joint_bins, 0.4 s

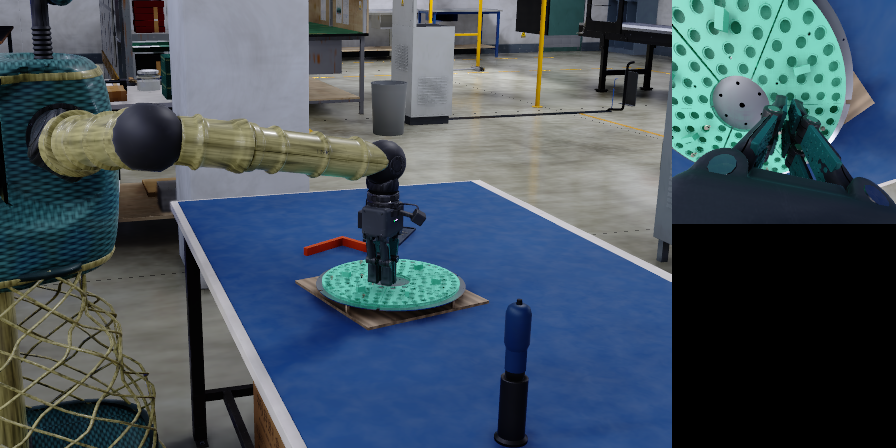R joints 146 76 24 101 -81 -78 -112, 638 -624 62, 0 0 -100, -78 -62 0, 6. Torso joints 502. Base. Camera -30 -2162 646, 33 90 -27, 94 -35 0

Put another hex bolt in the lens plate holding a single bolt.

127 128 127 129 127 129 129 0 128 128 128 128
